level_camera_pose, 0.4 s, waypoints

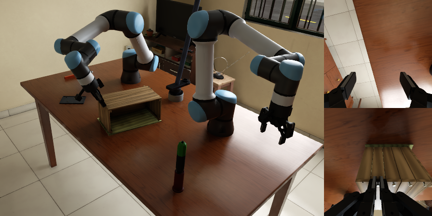R -274 699 1269, 37 90 22, -50 0 86, 6. L 458 616 909, 0 100 1, -50 -1 87, 84. Camera 1638, 2 49 87, 100 -4 0
R432675567537590522450500586006 L614654477500600501450499587084

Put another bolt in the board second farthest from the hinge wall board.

R432675567537590522450500586000 L614654477501600501450500587084
